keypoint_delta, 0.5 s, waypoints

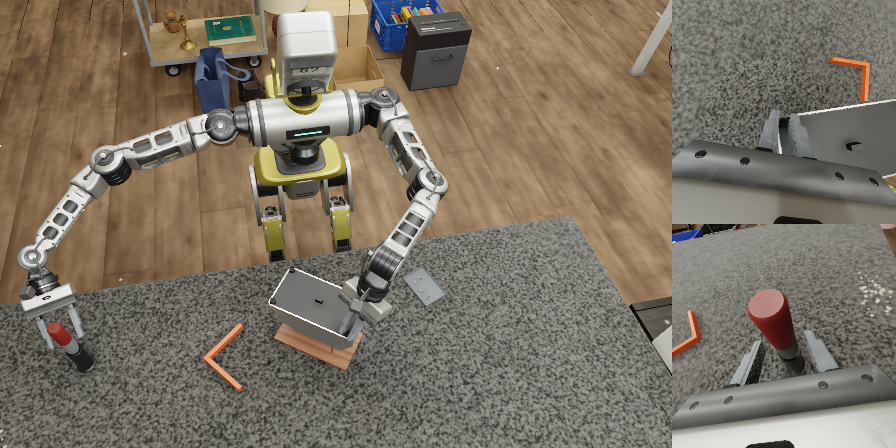R -623 1172 537, 36 61 -70, -89 1 -45, 56. L 57 1099 526, -35 87 -35, -71 0 71, 15. Base. Camera 1316, 2 79 61, 100 -3 0

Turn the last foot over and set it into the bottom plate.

R500500500 L500505499489500510509500490 B500500500
